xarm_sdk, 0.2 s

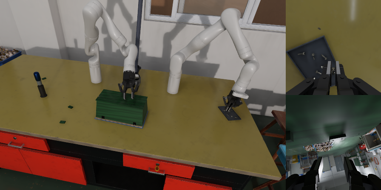R 469 57 194, 80 17 -58, -4 97 23, 40. L 283 709 72, 0 -10 -100, -6 -99 10, 6. Camera 1310 262 809, -81 -11 -58, -17 98 5
right.set_servo_cartesian([469.5, 57.3, 193.9, 158.3, 51.6, 165.2])
right.set_gripper_position(394)
left.set_servo_cartesian([282.8, 708.6, 72.1, 174.5, -0.1, -3.3])
left.set_gripper_position(58)

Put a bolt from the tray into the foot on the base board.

right.set_servo_cartesian([471.3, 36.1, 202.3, 148.1, 44.3, 163.1])
left.set_servo_cartesian([301.4, 659.1, 85.8, 169.3, -1.6, -10.2])
left.set_gripper_position(2)
